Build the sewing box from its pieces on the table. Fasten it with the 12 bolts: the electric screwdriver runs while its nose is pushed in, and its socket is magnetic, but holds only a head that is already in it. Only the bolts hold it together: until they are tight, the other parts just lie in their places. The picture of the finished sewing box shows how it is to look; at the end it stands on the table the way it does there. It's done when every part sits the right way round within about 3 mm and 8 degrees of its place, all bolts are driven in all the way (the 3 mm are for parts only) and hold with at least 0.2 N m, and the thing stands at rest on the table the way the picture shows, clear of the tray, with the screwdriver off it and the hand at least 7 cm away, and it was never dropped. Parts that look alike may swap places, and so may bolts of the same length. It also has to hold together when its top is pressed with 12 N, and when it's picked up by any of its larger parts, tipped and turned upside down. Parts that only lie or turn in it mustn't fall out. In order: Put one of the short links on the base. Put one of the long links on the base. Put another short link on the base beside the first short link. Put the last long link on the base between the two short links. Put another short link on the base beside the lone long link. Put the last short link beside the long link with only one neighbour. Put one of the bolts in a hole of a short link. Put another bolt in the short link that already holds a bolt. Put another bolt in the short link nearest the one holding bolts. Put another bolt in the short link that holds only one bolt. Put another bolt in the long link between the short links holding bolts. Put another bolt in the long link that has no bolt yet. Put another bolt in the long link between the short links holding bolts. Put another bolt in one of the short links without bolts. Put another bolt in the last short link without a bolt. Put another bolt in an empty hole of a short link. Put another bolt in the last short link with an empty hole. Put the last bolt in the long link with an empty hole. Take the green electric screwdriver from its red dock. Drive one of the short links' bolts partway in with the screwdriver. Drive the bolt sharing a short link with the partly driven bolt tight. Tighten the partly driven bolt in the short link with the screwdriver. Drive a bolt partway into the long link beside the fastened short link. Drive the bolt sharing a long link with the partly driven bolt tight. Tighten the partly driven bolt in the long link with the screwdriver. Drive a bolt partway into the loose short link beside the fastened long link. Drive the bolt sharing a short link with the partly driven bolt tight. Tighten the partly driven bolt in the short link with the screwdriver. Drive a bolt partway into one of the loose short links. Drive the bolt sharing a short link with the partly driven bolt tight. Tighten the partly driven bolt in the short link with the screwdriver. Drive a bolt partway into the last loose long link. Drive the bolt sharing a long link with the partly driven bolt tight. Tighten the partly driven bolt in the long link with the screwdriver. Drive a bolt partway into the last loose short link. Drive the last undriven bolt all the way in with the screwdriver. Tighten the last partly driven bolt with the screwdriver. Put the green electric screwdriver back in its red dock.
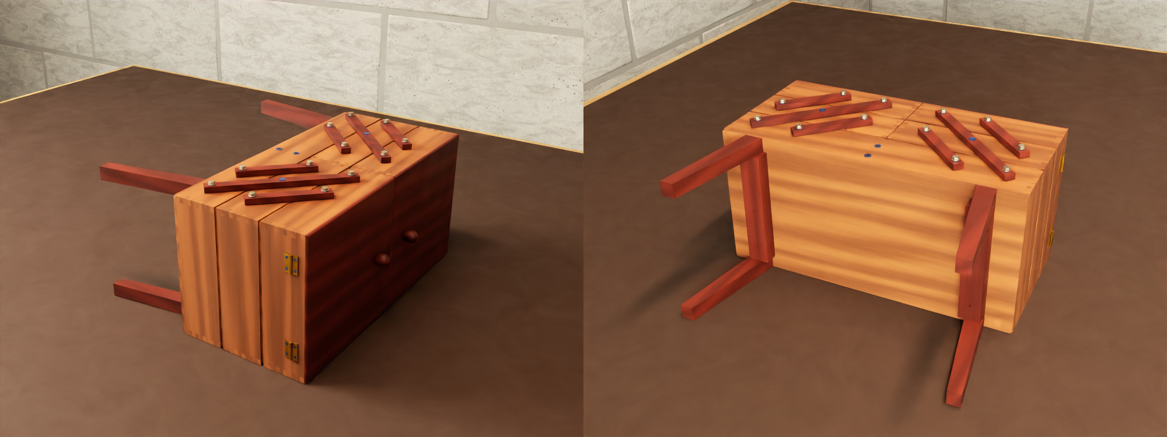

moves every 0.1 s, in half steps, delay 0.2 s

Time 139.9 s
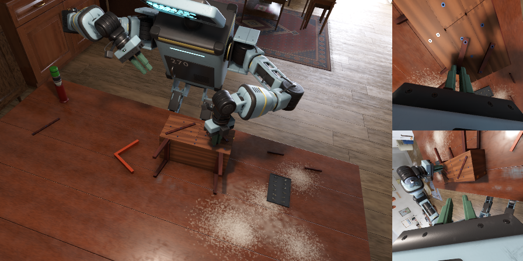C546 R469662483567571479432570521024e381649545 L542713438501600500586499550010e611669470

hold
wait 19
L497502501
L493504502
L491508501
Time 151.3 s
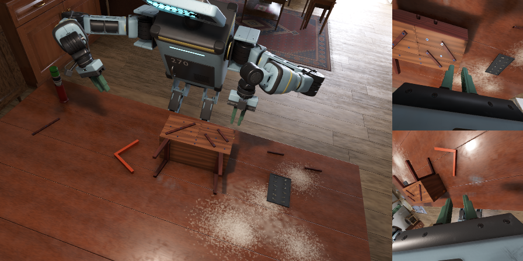C546 R420693483544589486420546538026e373660562 L562696454488596474596504472019e638664492

R413560497507506517500e498506506 L512496508494512498500
R411560497507506517500
R411556497505506516500
R410556499506506514500
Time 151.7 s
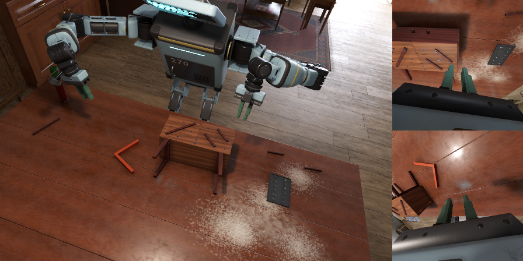C546 R401706483534594490417534543026e372663564 L567693458485594469589499455019e645664501

R410554499506506514500
R411556497507506517500
R411554497505506516500
R411554501505506516500
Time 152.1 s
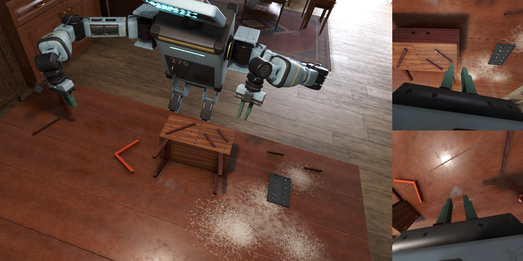C546 R381718483523597493416523548026e372666563 L567693458485594469589499454019e645664501

R409554503505506516500e505508478
R410554501505506516500
R416552499503506516500
R430552501502506513500 L500498500
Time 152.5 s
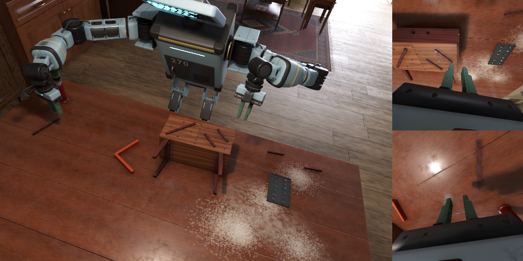C546 R361730483511599498416511553026e373668559 L567694458485594469589499455019e645665501

R444552503503504511500
R460542500501504509500
R476530497
R490520497
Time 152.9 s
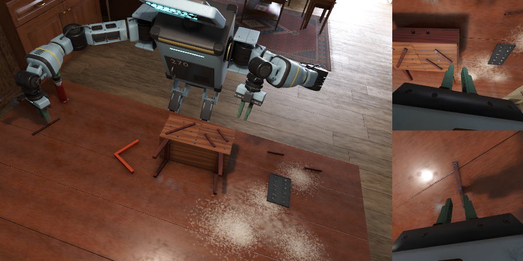C546 R346742484502600500417501556026e376673553 L567693458485594469589499455019e645665501

R499512497
hold
hold
hold
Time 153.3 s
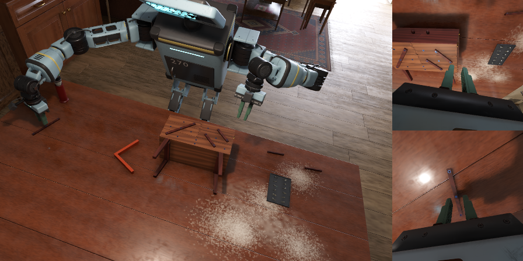C546 R343746483500600500418500557026e377675550 L567693458485594469589499455019e645665501

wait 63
R500502500
R503512499
R503522497
R504528495
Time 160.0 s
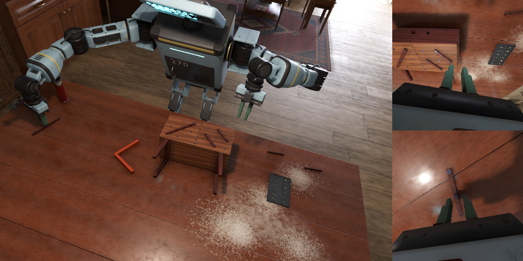C546 R343747483500600500418500557026e377675550 L567693458485594469589499455019e645665501

R504528495
R503522499
R500512500
hold
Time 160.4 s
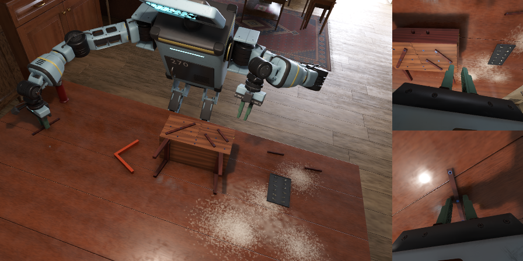C546 R344753483500600500418500557026e378678549 L567693458485594469589499455019e645665501

hold
R500500500500500500474
hold
hold
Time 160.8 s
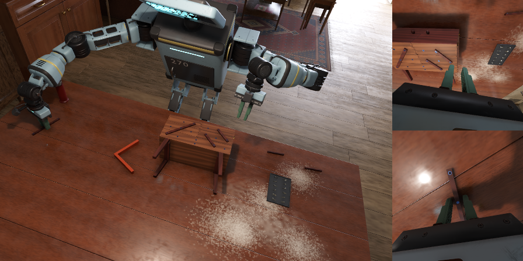C546 R343754482500600500418500557026e378679548 L567693458485594469589499455019e645665501

hold
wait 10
R500498500
R500494500
R500484500
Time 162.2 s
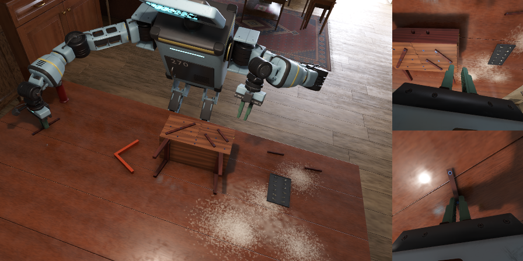C546 R343754483500600500418500557009e378679548 L567693458485594469589499455019e645665501

R498470499
R499452497
R503434499
R502420501
